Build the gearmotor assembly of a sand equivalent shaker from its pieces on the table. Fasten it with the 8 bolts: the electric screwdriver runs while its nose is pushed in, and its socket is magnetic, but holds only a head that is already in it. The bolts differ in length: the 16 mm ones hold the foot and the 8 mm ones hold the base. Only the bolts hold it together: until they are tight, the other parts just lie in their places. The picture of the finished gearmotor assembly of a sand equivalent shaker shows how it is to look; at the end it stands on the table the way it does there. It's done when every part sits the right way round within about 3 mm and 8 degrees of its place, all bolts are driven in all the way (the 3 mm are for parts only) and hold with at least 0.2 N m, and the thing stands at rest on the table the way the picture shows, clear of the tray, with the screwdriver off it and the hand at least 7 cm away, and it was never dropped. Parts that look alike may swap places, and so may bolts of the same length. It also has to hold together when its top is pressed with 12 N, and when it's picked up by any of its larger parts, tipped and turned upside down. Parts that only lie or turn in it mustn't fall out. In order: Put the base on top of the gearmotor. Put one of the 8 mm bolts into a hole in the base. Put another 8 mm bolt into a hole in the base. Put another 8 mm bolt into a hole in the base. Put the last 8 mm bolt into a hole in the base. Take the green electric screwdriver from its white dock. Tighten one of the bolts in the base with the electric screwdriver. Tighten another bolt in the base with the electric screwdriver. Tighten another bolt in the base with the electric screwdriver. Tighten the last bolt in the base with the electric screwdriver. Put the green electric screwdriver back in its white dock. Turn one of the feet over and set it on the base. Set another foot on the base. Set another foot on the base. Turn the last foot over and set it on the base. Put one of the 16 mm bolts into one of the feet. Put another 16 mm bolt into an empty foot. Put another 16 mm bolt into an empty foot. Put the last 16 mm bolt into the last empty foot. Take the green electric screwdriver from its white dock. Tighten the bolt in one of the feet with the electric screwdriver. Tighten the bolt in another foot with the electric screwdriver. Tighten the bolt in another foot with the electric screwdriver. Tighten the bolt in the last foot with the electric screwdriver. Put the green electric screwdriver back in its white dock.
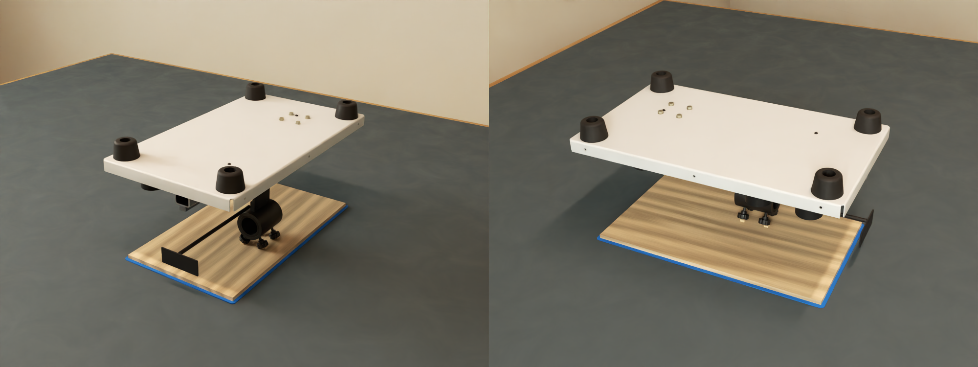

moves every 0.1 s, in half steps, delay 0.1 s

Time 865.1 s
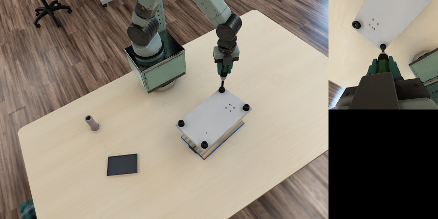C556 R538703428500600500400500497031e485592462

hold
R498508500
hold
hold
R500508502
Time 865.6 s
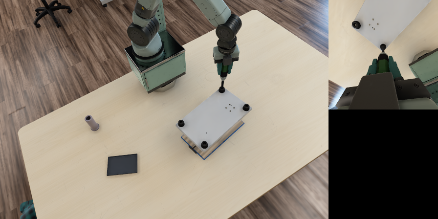C556 R538704428500600500400500497031e485592462

hold
hold
hold
hold
R500508500
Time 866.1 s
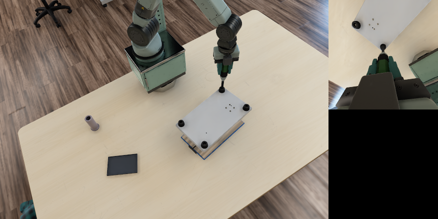C556 R538704428500600500400500497031e485592462

hold
hold
hold
R498508502
hold
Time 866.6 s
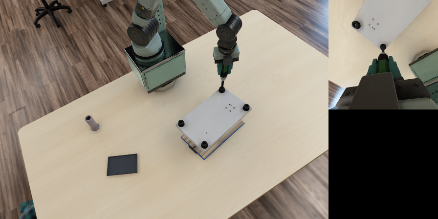C556 R538704428500600500400500497031e486593461

hold
hold
hold
hold
hold
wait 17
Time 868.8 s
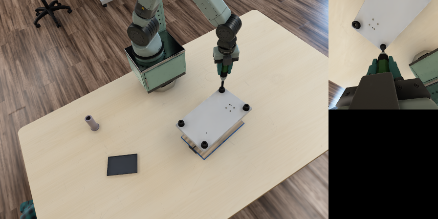C556 R538704428500600500400500497031e485592462

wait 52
R500500500
R498488500
R498478500
R496466500
R490452494
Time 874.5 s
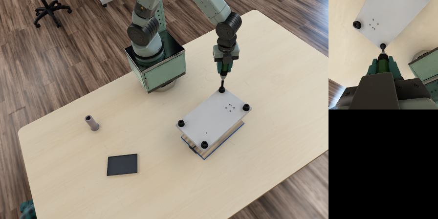C556 R538701428500600501400500497031e484592462

R479446487
R459446472
R434450457
R420458449
R416466449
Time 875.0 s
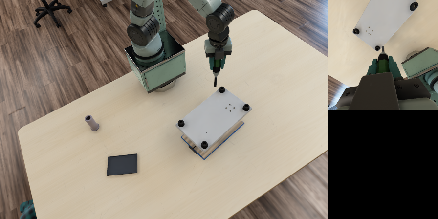C556 R526687421500600501400500497031e473588466

R410474451
R404480454
R398484454
R400488458
R405492464
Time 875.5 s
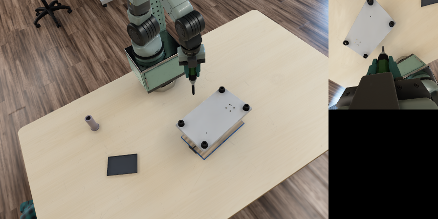C556 R501681408500600501400500497031e462585468

R401494468
R399496472
R395496476
R393498478
R393500480
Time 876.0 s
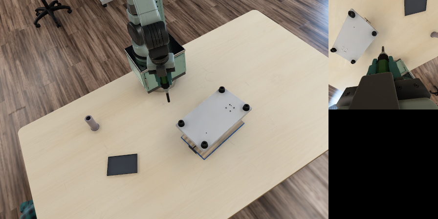C556 R473680400500600501400500497031e455585470

R395504482
R397510484
R395512488
R392512494
R390512502
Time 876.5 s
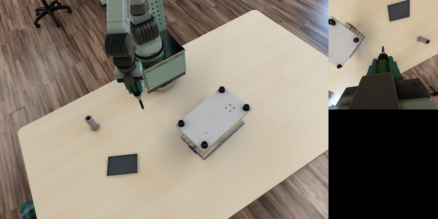C556 R444683396500600500400500497031e453585468

R392512506
R394510510
R394512512
R396512512
R398514514
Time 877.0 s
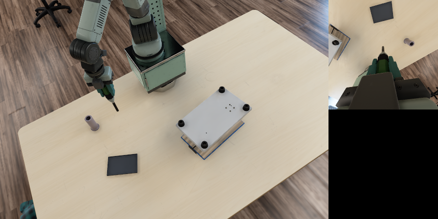C556 R414687398500600500400500497031e450586460

R399518516
R403524520
R403530524
R401538528
R407544528
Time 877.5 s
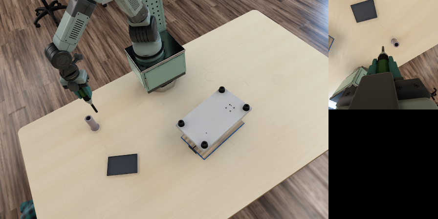C556 R387694404500600500400500497031e443591447

R413548525
R431556523
R453562520
R474554513
R492540504
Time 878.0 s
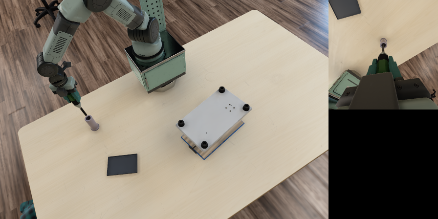C556 R368709410500600500400500497031e429599435

R500520500
R502504500
hold
hold
hold
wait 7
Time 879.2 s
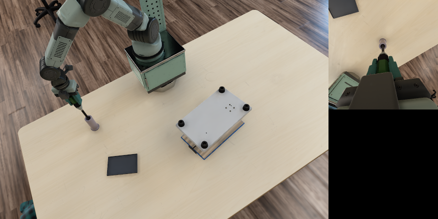C556 R368713410500600500400500497031e426601433

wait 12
R500500500
R500506500
R500516500
R500532500
R500546502
R500556500
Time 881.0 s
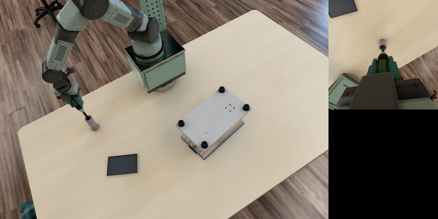C556 R368718410500600500400500497031e424603431

R500562498
R502560498
R504558498
R502544500
R500526500
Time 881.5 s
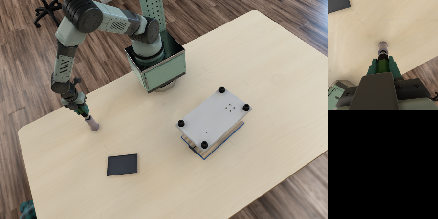C556 R368735410500600500400500497031e417611425

R498512500
R498508500
R500506498
R500504498500500500520
hold
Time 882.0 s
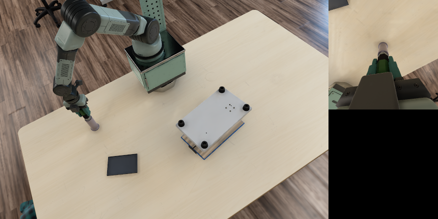C556 R368738410500600501400500498031e414614424

R500504498
R500502500
hold
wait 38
R500498500
R498488500
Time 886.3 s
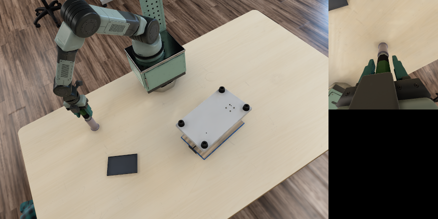C556 R368739410500600500400500498051e414614424

R498476500
R498458498e524480507
R500442498
R500434500
R498436500
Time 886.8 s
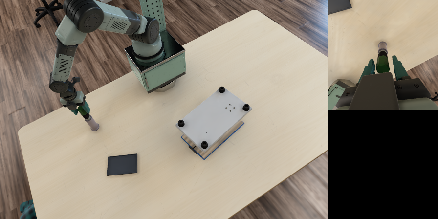C556 R368730409500600500400500498051e419610426

R500454500
R500474502
hold
hold
hold
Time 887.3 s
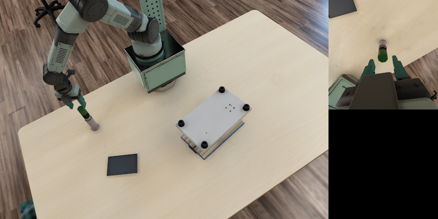C556 R368719410500600500400500498051e423604430

hold
hold
hold
hold
hold
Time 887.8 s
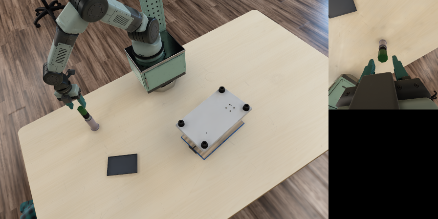C556 R368719410500600500400500498051e423604430

hold
hold
hold
hold
hold
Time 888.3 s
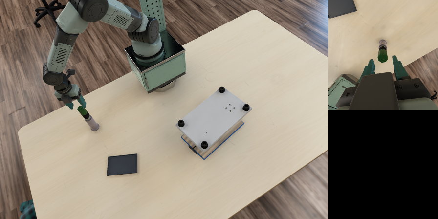C556 R368719410500600500400500498051e423605430

done
